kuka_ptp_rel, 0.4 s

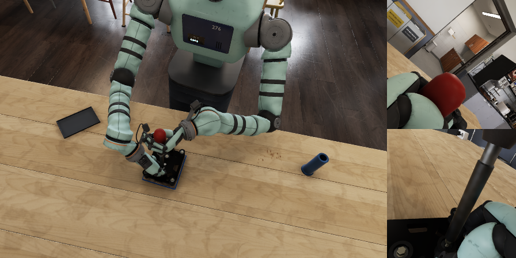R joints 58 15 -23 66 93 -89 12, 568 2 804, -35 26 -90, 61 79 0, 4, tips 13 28 104, 13 52 105, 6 38 53. L joints 45 24 -32 107 21 -34 133, 578 -38 1015, 21 -97 11, -97 -20 11, 0, tips 13 -48 96, 16 -30 99, 4 -31 98. Torso joints 191. Base. Camera 846 158 1554, -53 -12 -84, -32 94 7

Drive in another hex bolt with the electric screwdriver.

R: GRIP(0.0)
L: PTP_REL {A1 -0.48, A2 -0.12, A3 -0.11, A4 -0.38, A5 -0.42, A6 0.83, A7 -0.44}
